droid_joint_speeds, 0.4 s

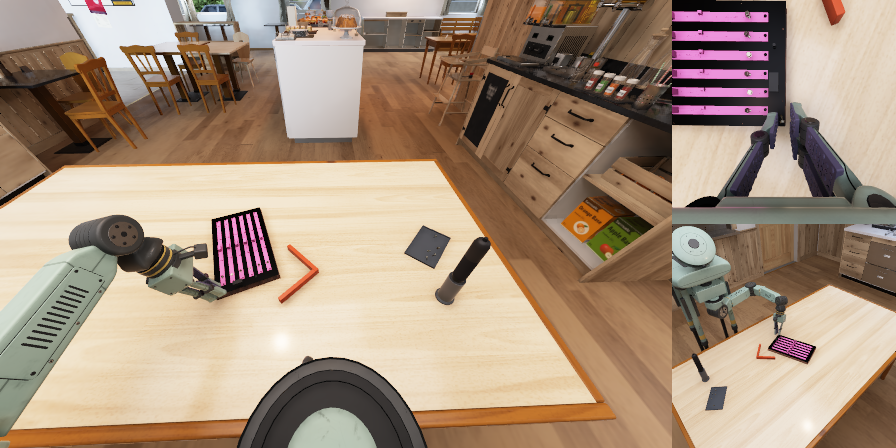R joints -110 89 84 113 72 88 65, 527 293 47, 12 -30 -95, -93 -37 0, 15. Torso joints 587. Base. Head -2 45. Camera 237 -3 559, 71 -2 -71, -4 -100 0

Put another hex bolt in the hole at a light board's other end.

[-0.11, -0.50, -0.05, -0.54, -0.59, 0.16, 0.56, 0.87, 0.000, 0.000, 0.000, 0.000, 0.00, 0.00]
